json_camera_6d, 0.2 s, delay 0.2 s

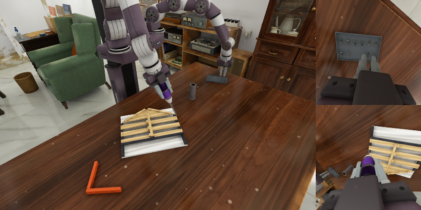R 32 -54 721, 38 67 64, -81 58 -12, 34. L 462 -223 1193, 13 70 71, 90 22 -38, 14. Base. Camera 1423, -5 -78 -63
{"right": {"position": [0.032, -0.054, 0.721], "rotation": [0.450, 0.467, -0.762, -0.808, 0.576, -0.124], "gripper": 0.034}, "left": {"position": [0.462, -0.223, 1.193], "rotation": [0.415, -0.684, 0.600, 0.901, 0.215, -0.377], "gripper": 0.014}, "base": [0.000, 0.000, 0.000]}

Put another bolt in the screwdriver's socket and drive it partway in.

{"right": {"position": [-0.056, -0.007, 0.690], "rotation": [0.284, 0.536, -0.795, -0.928, 0.362, -0.088], "gripper": 0.000}, "left": {"position": [0.467, -0.211, 1.210], "rotation": [0.413, -0.704, 0.578, 0.901, 0.225, -0.370], "gripper": 0.014}, "base": [0.000, 0.000, 0.000]}
